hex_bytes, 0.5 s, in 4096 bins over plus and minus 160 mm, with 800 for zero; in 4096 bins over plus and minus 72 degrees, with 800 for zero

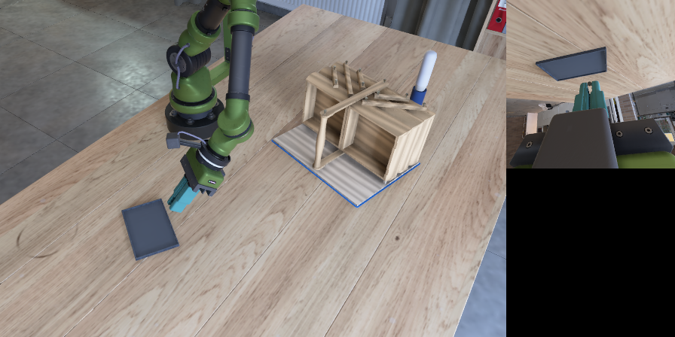R -157 680 602, -58 78 -24, 38 -1 -93, 6. Camera 1533, 0 69 72, 100 -1 0

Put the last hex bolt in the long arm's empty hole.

AA88DF35283B981856FFF
